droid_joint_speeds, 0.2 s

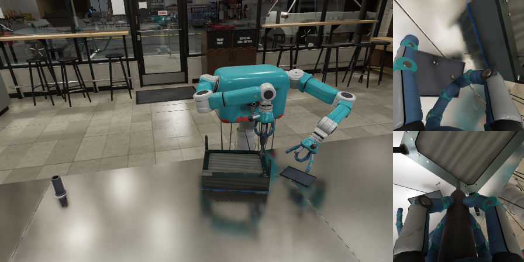R joints 87 35 -61 94 93 -101 -79, 448 -75 219, -2 2 -100, -91 41 2, 25, tips 0 -19 122, 18 0 122, 0 20 122, -19 0 122. L joints 69 44 -67 86 -79 56 -33, 522 79 93, 4 -59 -81, 18 -79 58, 0, tips 0 5 110, 76 0 122, 0 -6 111, -79 0 121. Torso joints 392. Base. Camera 1484 -544 793, -89 12 -45, 15 99 -3

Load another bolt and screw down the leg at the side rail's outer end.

[0.00, 0.00, 0.00, 0.00, 0.00, 0.00, 0.00, 0.92, 0.000, 0.000, 0.000, 0.000, 0.000, 0.005, 0.000, 0.000, 0.005, 0.000, 0.000, 0.005, -0.12, 0.04, 0.13, 0.10, 0.03, -0.06, -0.72, 1.00, 0.000, 0.000, 0.000, 0.000, 0.000, 0.000, 0.000, 0.000, 0.000, 0.000, 0.000, 0.000, 0.000, 0.000, 0.000, 0.00]
